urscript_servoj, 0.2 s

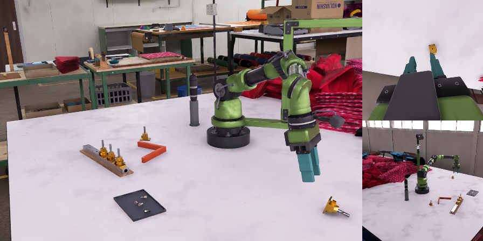R joints -60 66 -68 59 40 96 79, 485 345 114, 7 20 -98, -98 21 -3, 38. Camera 1450 399 540, -89 -36 -29, -37 93 -4
servoj([-1.0525, 1.1436, -1.1905, 1.0267, 0.7039, 1.6791, 1.3799])
rq_move(152)

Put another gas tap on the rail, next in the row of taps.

servoj([-1.0651, 1.1169, -1.0321, 1.0069, 0.6318, 1.5706, 1.5217])
